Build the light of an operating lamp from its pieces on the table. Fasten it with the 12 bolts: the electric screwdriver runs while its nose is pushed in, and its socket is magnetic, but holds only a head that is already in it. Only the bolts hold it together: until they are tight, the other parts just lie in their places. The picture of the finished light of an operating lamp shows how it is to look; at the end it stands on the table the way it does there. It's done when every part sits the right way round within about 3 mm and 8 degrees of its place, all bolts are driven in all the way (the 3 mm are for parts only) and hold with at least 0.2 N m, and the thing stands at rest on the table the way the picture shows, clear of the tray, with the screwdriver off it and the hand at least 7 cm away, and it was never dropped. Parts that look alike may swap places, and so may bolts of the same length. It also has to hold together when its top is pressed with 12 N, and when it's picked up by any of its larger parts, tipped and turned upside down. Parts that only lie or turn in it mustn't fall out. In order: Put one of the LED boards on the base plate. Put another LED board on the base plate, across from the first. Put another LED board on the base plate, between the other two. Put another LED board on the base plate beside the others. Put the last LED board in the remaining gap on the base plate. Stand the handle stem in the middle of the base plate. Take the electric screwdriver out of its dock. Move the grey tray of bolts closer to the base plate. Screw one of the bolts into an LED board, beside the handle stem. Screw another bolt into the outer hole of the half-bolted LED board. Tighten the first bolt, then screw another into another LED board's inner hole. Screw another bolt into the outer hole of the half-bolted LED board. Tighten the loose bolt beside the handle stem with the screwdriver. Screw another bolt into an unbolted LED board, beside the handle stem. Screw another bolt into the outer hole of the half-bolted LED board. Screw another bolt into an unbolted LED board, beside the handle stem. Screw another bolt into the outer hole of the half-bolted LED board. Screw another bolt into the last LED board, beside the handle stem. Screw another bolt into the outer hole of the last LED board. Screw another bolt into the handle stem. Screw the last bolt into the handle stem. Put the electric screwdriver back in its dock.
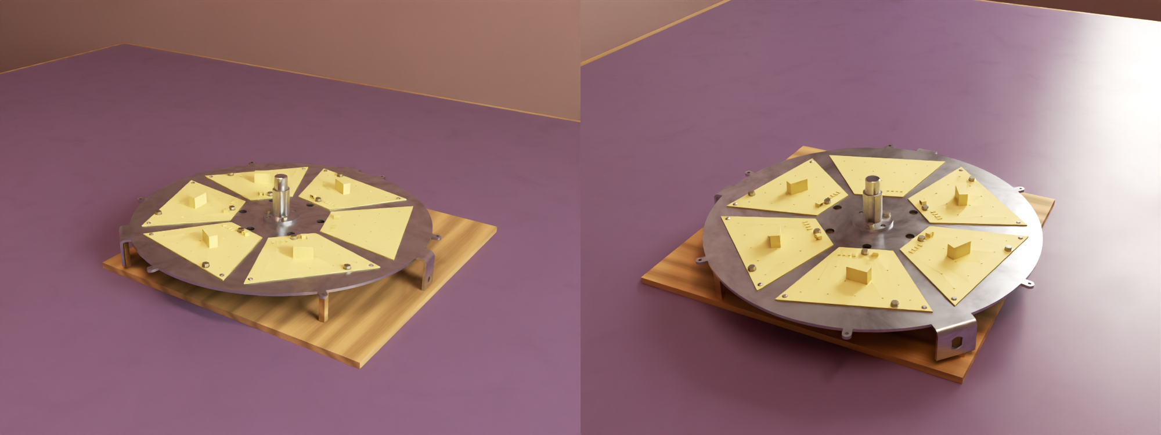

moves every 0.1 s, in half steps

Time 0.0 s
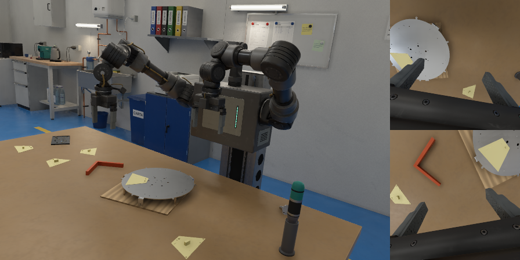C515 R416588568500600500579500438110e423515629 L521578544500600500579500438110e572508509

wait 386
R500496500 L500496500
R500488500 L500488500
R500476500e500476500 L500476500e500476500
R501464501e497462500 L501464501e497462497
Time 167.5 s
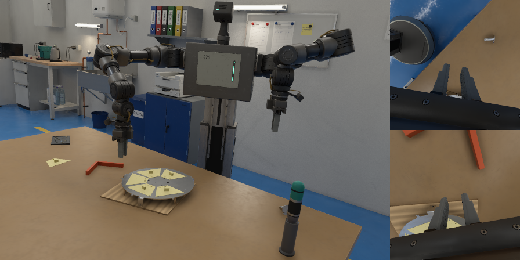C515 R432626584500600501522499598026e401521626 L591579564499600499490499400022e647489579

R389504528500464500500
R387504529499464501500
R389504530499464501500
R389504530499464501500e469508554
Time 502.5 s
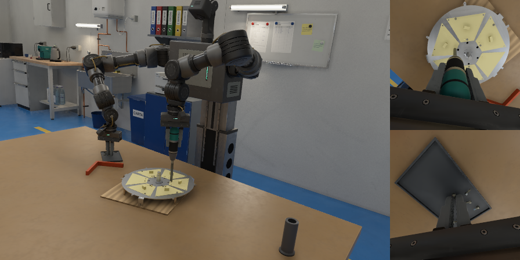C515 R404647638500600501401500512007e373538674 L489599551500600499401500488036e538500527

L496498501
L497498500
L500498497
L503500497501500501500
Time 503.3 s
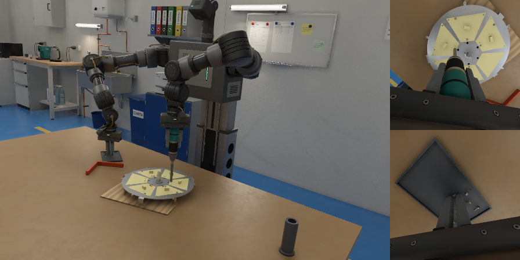C515 R404647638500600501401500512007e373538674 L489599551500600499401500488036e538501527

hold
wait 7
R501500501500500500493
L500498500
L500500500
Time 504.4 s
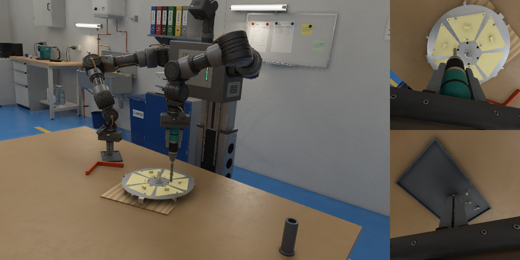C515 R404647638500600501401500512001e373538674 L489599551500600499401500488036e537501527

L500504500
L500508500
L500510500
L500510500
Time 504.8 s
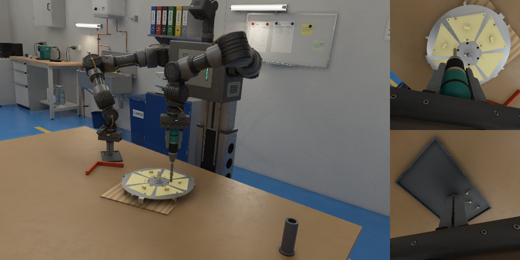C515 R404647638500600500401500512002e373538674 L489600551500600499401500488036e537502527

R499500499 L500510500
hold
hold
L500508500
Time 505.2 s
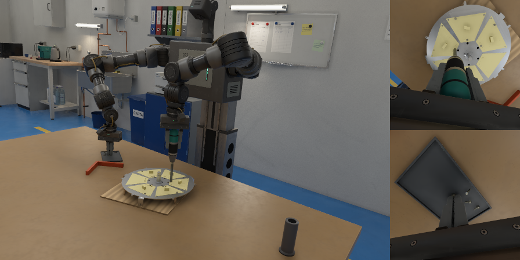C515 R404647638500600500401500512002e373538674 L489601551500600499401500488036e537502527

hold
hold
L501508501
hold
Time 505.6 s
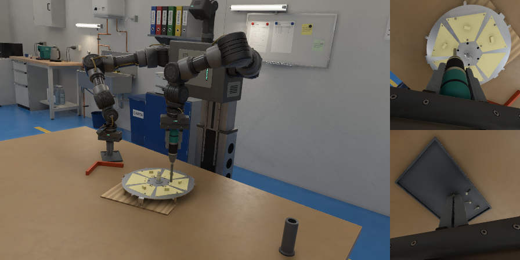C515 R404647638500600500401500512002e373538674 L489601551500600499401500488036e537502527

hold
L500508500
hold
hold
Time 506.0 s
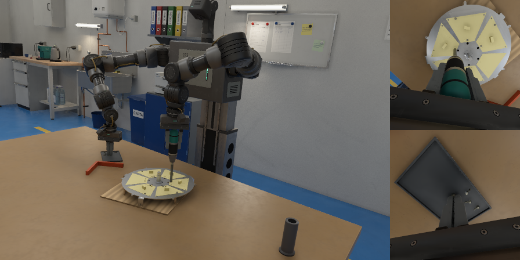C515 R404647638500600500401500512002e373538674 L489601551500600499401500488036e537502527

hold
L500508500
hold
hold
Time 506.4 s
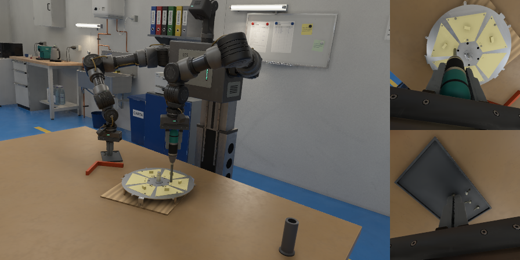C515 R404647638500600500401500512002e373538674 L489601551500600499401500488036e537502527

L500508500
hold
hold
L500508500
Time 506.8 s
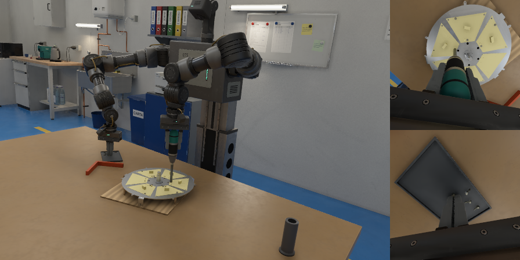C515 R404647638500600500401500512002e373538674 L489601551500600499401500488036e537502527

hold
hold
hold
L500508500
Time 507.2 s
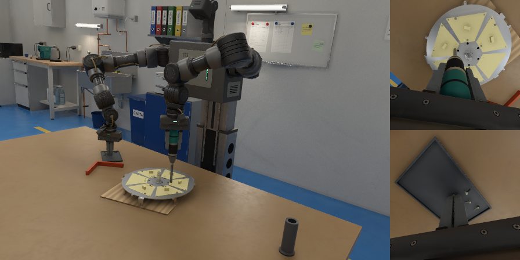C515 R404647638500600500401500512002e373538674 L489601551500600499401500488036e537503527

hold
hold
hold
hold
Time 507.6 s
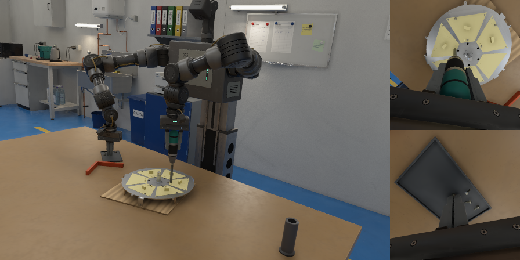C515 R404647638500600500401500512002e373538674 L489601551500600499401500488036e537503527

hold
hold
hold
hold
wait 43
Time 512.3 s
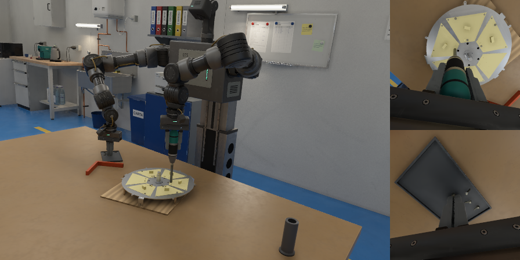C515 R404647638500600500401500512002e373538674 L489601551500600499401500488036e537503527

hold
hold
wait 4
R500498500 L500506500
R500482500 L501496501e499492501
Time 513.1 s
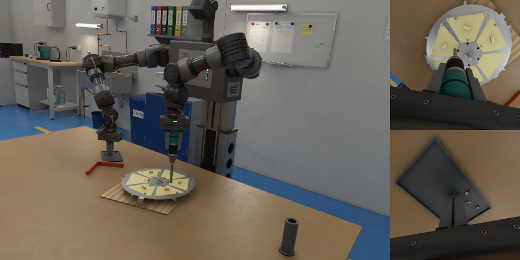C515 R404647638500600501401500512002e373538674 L489601551500600499401500488036e537503527

R500462497 L501482501
R502442479492492500500 L501462501
R504436458482482501500 L497444503
R511448427465472500500 L484422509500506500500
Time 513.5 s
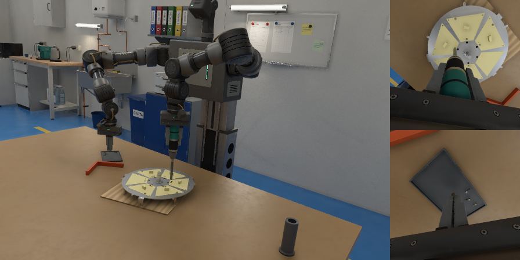C515 R404639636500600497400500508002e372531676 L489597551500600500401500488036e538498527

R519466403455466499500 L468414519500512500500
R528482392446466495500 L442422532500522500500e458440537
R535484391442468491500 L425438540500528500500
R543482394440470488500 L415452547500534500500
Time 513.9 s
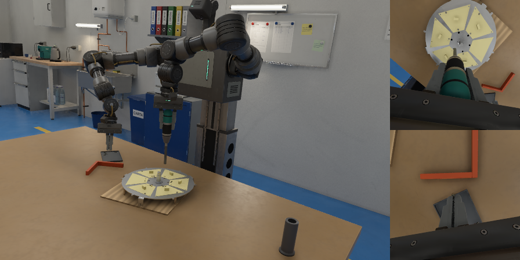C515 R410632615507593464401501484002e371535682 L480581556500600500400500501036e531487533

R552476394434470485500 L411458551500534500500
R561474402431472479500 L411470551500536500500
R565472412429472476500e519574526 L409476549501536501500
R569472424427472472500 L408486551500536503500
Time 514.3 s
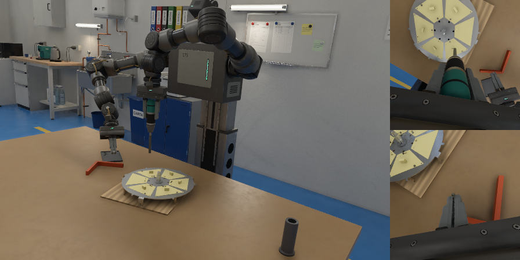C515 R419628597525572435406502466002e373547688 L465575564500600500402500522036e516483544

R570472437429474471500 L406494552500536503500e420494567
R570478443437478471500 L411506551500536500500
R564486445450482476500 L416510548500534500500
R550498454471488486500 L437514538499526501500
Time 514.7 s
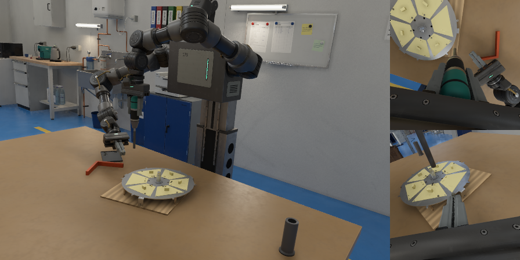C515 R434623583549529418414500449002e380562686 L444575576500600500412500548036e500484557

R534504463489496494500 L457510524500518503500
R518504478 L480504511
hold
hold
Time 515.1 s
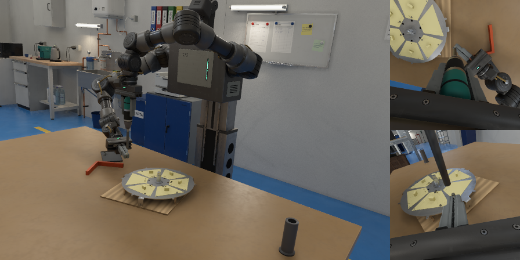C515 R438624578551524417415500447002e383567681 L439577579499600500416499555036e495486562

hold
hold
L500498500
hold
hold
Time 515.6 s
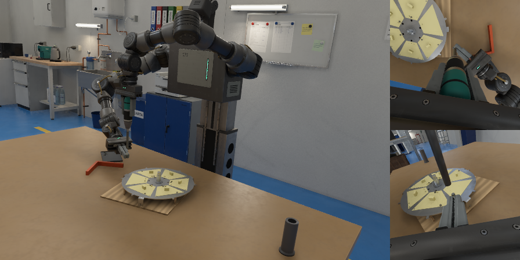C515 R438624578551524417415500447002e383567681 L438577579499600500416499554036e495486562

hold
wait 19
R501498501 L501498501500498500500
R501490504 L501498501500488500500
R501482507 L501498501500476500500
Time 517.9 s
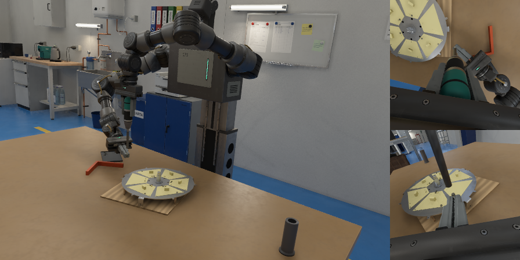C515 R438622578551524417415500447002e383566682 L439577579499600500413499550036e495486561

R501478504 L501498499500462500500
R503480503 L503498500500454500500
R501484501 L501498501500454500500
R501488501 L501498501500466500500
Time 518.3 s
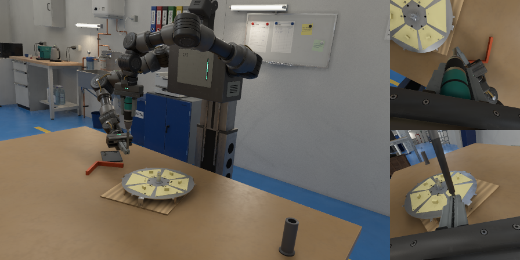C515 R438619579551524417415500447002e382564683 L439577579499600500403499523036e495488560

L499498501500498500500
R500496500 L500498500500530500500
L500496500500554500500
L500496500500562500500e501478513
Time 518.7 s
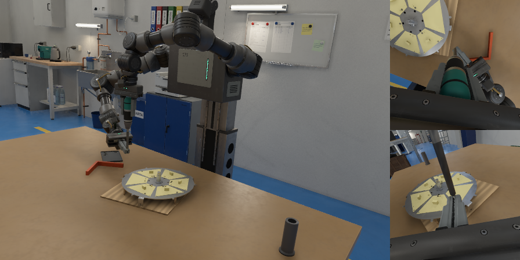C515 R438618579551524417415500447002e381564683 L438577579499600500410499543036e495488560

R501498499 L501496501499566501500
R503498500 L501498501499566501500
R501498501 L501496501500564500500
R501498501 L500498500500562500500
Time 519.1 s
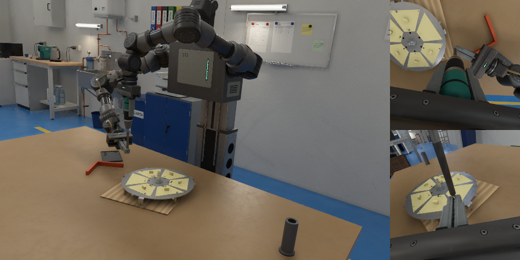C515 R438618579551524417415500447002e381564683 L439577579499600500437499577036e495484563

R499498501 L500498500500560500500
R499498499 L500498500500548500500
R500496500 L500498500500510500500
R501496499 L501498501500470500500
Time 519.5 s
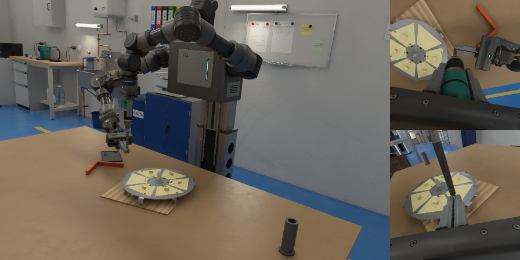C515 R438618579551524418415500447002e381564683 L438577579499600500454499589036e495482564

L501498501500440500500
L503500500500432500500
L501500499500428500500e500514492
R501496501 L503500500501428501500
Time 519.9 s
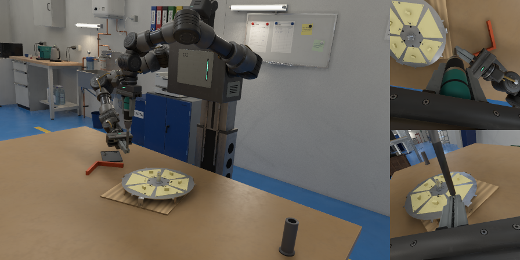C515 R438618579551524418415500447002e381564683 L439577579499600500419499559036e495485562

L501500501500428500500
L501500501500428500500
L501500501500428500500
L501500501500428500500
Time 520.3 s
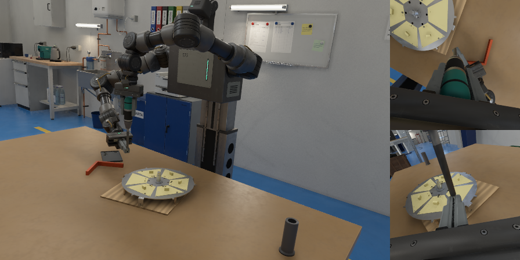C515 R438618579551524418415500447001e381564683 L439577579499600500401499514036e495488560

L501500501500428500500e497508497
L501498501500428500500e500496503
L501498501500428500500
L501498501500434500500
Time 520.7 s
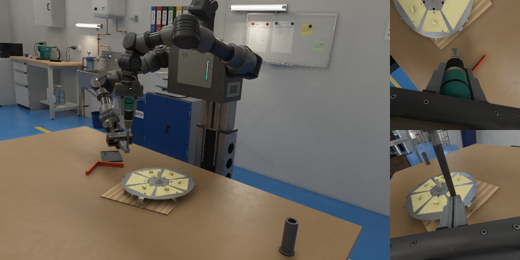C515 R438618579551524417415500447001e381564683 L439577579499600499406499466036e495489560

L501498501500456500500
hold
hold
hold
hold
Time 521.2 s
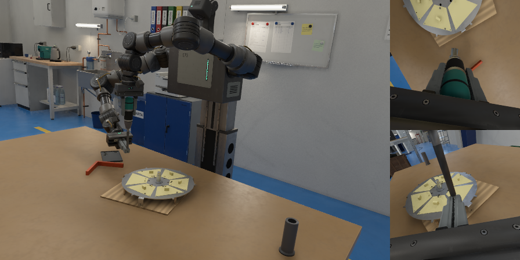C515 R438618579551524417415500447002e381564683 L439577579499600499411499454036e495491559

hold
hold
hold
R500498500
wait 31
R500498500499500499514
R500500500500500500507
hold
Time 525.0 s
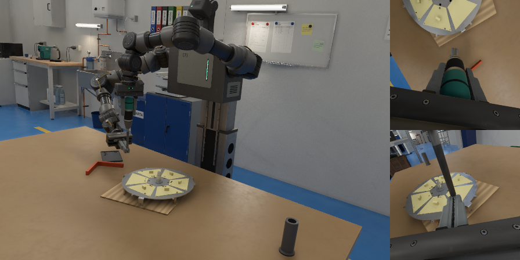C515 R438618579551524417415500447002e381564683 L439577579499600499411499455036e495491559

hold
hold
R495496513 L504494499e506488500
R482492531 L513488496
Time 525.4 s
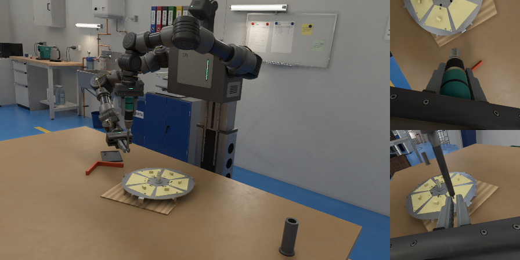C515 R438617579551524418415500447007e381563684 L439577579500600500411499455036e495490560

R457494545511510503500 L530490491500504500500e525470485
R430502552529524511500 L551496485500508500500
R409512549549538517500e467426544 L572504477500512500500
R398520546562548522500 L583508472500512500500
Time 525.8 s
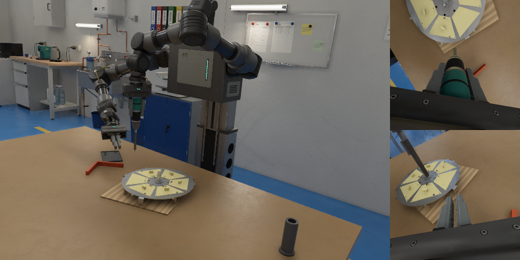C515 R423618590534546418407503464007e376554693 L449577576499600499408499460036e502486554

R399524550567554519500 L587508470501514499500e561490448
R406526563569556515500 L586508472501512499500
R415524582568560508500 L586506474501512499500
R425522598566562501500e486428450 L584508476500512500500
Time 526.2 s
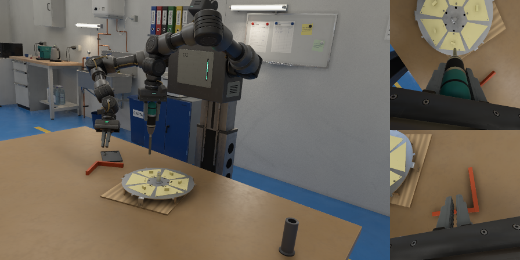C515 R406623603501580440400504503007e371541693 L466579570499600500405499468036e514485543

R440522606564566495500 L586508474499514499500e565496461
R455520608557570491500 L587508473499514499500
R474516607551576485500 L589508472501514499500
R490520603546578482500 L589512475501512499500
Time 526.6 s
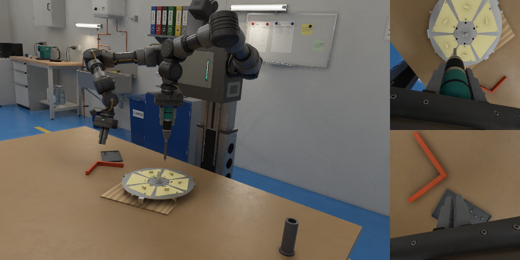C515 R398626624489596475413503550007e370530684 L483582565499600500403499477036e528486535

R503516588537582479500 L586510474500512500500e572502468
R513518575529584478500 L584508473499512499500
R516516559519586479500 L580512474499512499500
R515518546513588482500 L579520476500512497500
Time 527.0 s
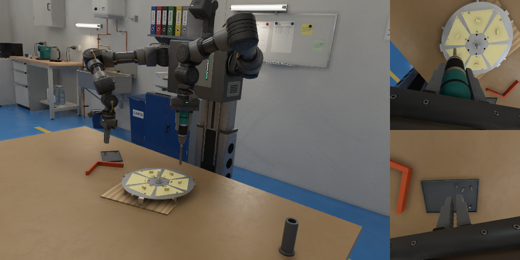C515 R400630637495600496454501589007e371530682 L499584560500600499401500485036e542487529

R510528531507580488500 L563536482501510499500
R505546520504568493500 L537552490
R505556511502546496500 L514556498500502500500
R501554504501522499500e506530495 L503544500
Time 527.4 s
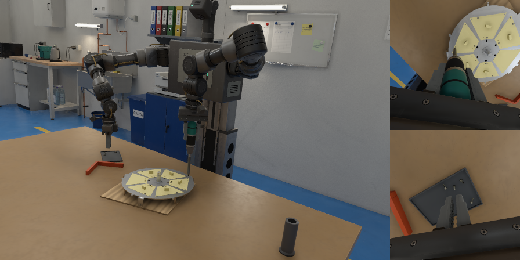C515 R401637641499600500492500600007e371536684 L506593558500600500401500488036e549495525

R500538503 L499524501
R500518503500500500500 L500508500
hold
hold
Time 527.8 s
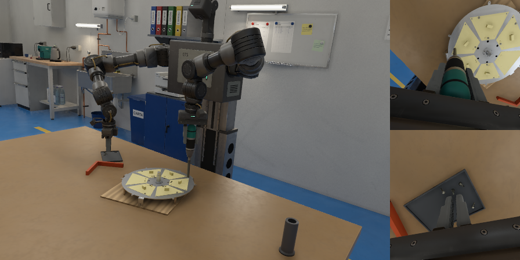C515 R401642641499600501494499600007e372539683 L506597558500600500401500488036e548498525

hold
hold
hold
hold
hold
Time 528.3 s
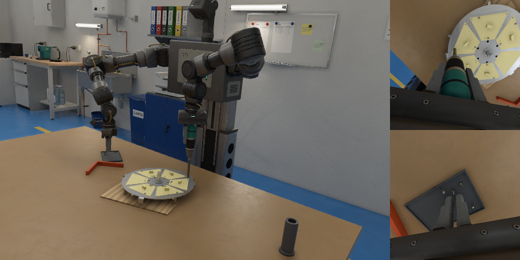C515 R401642641499600500494500600007e372539683 L506597558500600500401500488036e548498525

hold
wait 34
R500506500500504500500 L500502500
R501512499500508500500 L499506501
R500518497500512500500 L499506501
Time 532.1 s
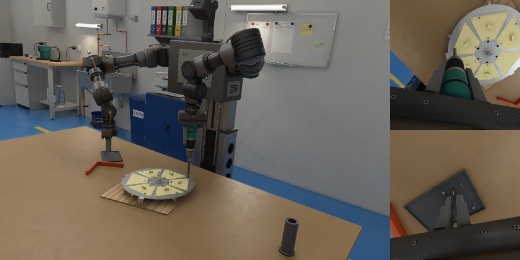C515 R401643641499600501497499600007e372540683 L506597558500600500401500488036e548499525

R499518499500512500500 L500504500
R500518500500510500500
R501514501 L501500501
R500508500500502500500
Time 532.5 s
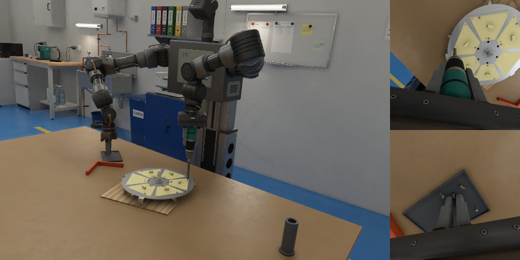C515 R401646641500600501503499600007e373542682 L506598558500600499401500488036e548499525

L499498501
L499500499
hold
L501500499
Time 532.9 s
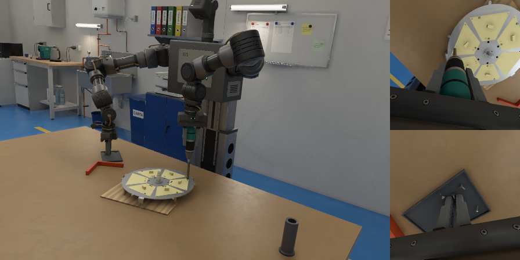C515 R401647641500600501503499600007e373542682 L506599558500600500401500488036e547500524

L503498500
L503498503
L500498506
L497498503
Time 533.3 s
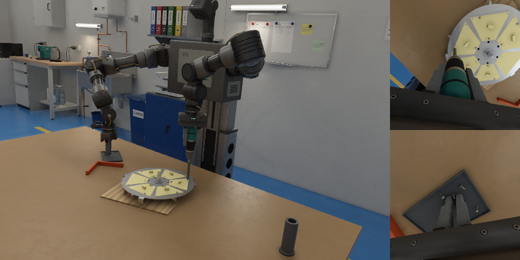C515 R401647641500600501503499600007e373542682 L506599558500600499401499488036e548500524

L496498498
L499498496
hold
L503500500
